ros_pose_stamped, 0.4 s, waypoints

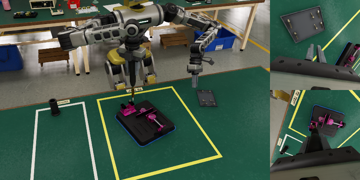R 406 -205 267, 0 0 -100, 82 58 0, 34. L 420 180 72, 39 -20 -90, 40 -84 36, 12. Base. Camera 1231 -603 841, -72 36 -60, 45 89 0
right_pose: {position: {x: 0.4057, y: -0.2046, z: 0.2673}, orientation: {x: 0.460, y: 0.888, z: 0.001, w: 0.001}}
right_gripper: {position: 0.0343}
left_pose: {position: {x: 0.4196, y: 0.1797, z: 0.0723}, orientation: {x: 0.945, y: 0.238, z: 0.167, w: 0.149}}
left_gripper: {position: 0.0115}
base: {forward: 0.0000, left: 0.0000, turn_left: 0.000}

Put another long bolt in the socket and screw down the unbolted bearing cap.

right_pose: {position: {x: 0.4050, y: -0.2067, z: 0.2628}, orientation: {x: 0.460, y: 0.888, z: 0.002, w: 0.001}}
right_gripper: {position: 0.0243}
left_pose: {position: {x: 0.4178, y: 0.2214, z: 0.0674}, orientation: {x: 0.915, y: 0.398, z: 0.043, w: 0.047}}
base: {forward: 0.0000, left: 0.0001, turn_left: 0.000}
